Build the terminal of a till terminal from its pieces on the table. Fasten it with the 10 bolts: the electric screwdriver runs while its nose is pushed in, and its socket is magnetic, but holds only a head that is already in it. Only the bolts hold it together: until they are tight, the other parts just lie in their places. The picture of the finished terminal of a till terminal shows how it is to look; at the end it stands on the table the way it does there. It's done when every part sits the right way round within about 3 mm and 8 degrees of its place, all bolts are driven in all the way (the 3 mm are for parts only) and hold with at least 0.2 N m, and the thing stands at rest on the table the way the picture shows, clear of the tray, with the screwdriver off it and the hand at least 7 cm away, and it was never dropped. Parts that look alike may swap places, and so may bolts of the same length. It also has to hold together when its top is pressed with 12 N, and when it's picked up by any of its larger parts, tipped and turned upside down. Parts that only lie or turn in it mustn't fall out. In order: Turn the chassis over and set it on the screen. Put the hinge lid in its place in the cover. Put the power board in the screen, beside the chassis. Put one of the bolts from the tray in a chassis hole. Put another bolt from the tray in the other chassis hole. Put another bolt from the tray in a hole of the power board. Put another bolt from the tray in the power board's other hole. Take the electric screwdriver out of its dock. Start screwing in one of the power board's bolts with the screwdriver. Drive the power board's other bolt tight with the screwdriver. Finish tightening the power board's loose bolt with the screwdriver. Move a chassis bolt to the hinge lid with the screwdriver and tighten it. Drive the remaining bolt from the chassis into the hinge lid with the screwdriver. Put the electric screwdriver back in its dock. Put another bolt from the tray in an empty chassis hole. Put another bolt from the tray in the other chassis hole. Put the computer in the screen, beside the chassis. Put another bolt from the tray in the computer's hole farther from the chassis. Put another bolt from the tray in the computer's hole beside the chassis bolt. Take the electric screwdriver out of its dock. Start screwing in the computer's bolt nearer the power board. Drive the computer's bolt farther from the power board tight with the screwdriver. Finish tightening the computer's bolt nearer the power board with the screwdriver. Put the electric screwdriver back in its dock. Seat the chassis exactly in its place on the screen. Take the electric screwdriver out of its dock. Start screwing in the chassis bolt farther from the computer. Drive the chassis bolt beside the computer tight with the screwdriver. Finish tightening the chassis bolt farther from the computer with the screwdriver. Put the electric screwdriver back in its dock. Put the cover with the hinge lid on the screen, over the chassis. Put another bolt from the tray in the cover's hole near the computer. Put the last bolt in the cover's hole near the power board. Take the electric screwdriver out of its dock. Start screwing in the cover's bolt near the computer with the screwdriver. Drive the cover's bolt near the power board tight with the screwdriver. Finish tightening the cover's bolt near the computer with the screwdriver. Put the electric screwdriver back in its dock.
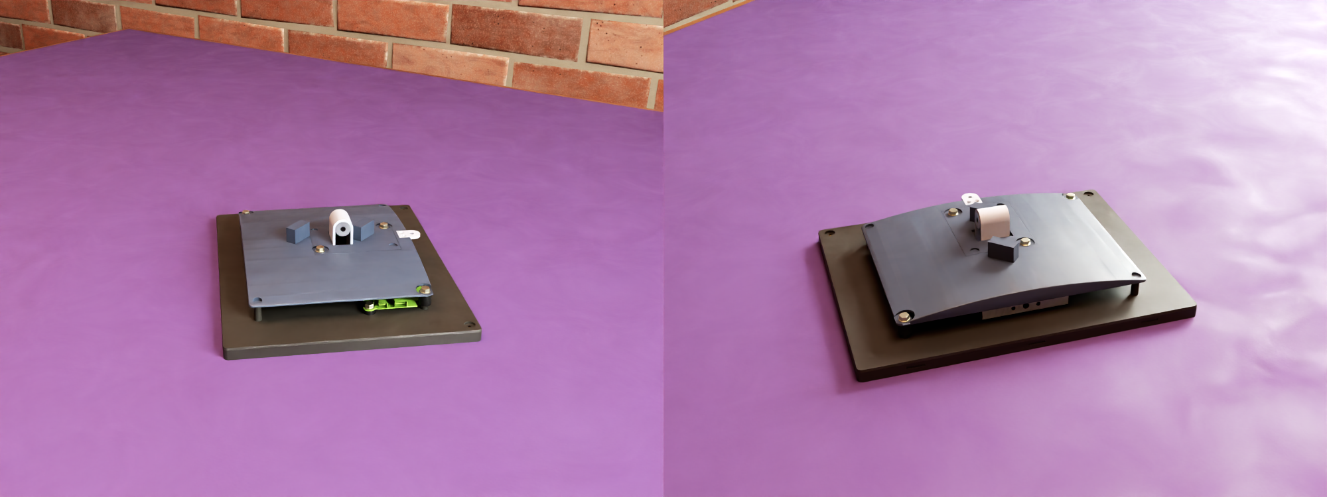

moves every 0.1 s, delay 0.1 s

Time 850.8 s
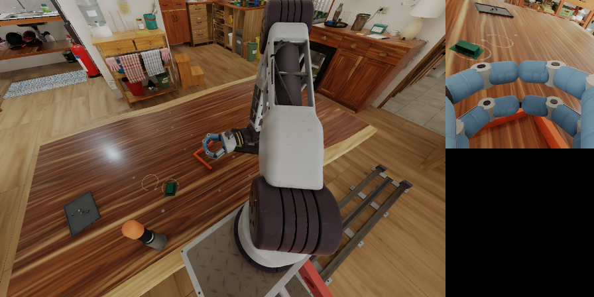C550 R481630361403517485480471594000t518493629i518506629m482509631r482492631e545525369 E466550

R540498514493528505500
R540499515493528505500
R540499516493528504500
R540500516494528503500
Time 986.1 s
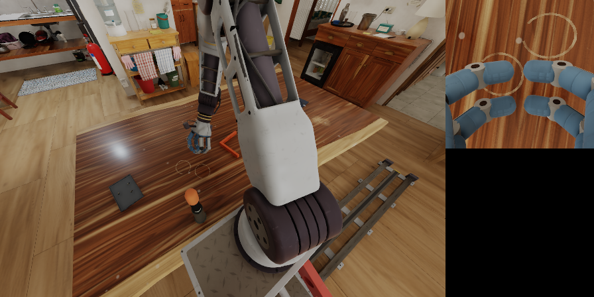C550 R465635359475584453434521572008t519488631i518511631m482511631r482488630e498500347 E466550

R451502475510486496500
R451502475510485497500
R451502476510485498500
R452501477510486499500
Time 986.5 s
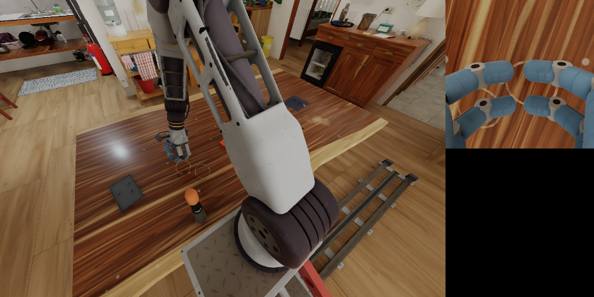C550 R442636348492592463419516557008t519488631i518511631m482511631r482488630e477498332 E466550

R451501476510486500500
R450503476510485501500
R450503475510485502500
R452501475510486503500
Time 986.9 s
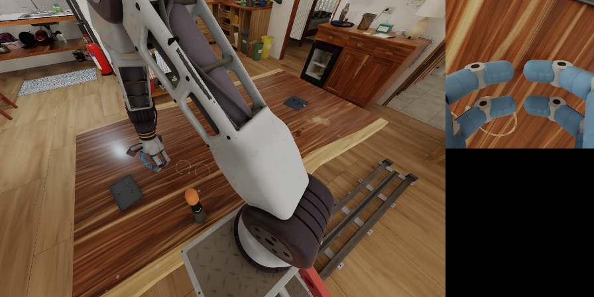C550 R424637340498597474410510543008t519488631i518511631m482511631r482488630e467499323 E466550

R452502476508487504500
R451506478506489503500
R452512479504492502500
R456518480503495502500
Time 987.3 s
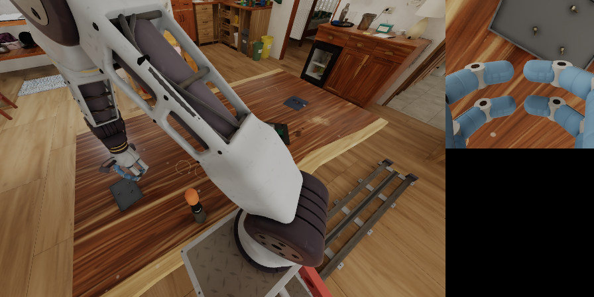C550 R404639330499599485403502526008t519488631i518511631m482511631r482488630e457502312 E466550

R469524487
R483526495
R495520499500500501500
R500512500
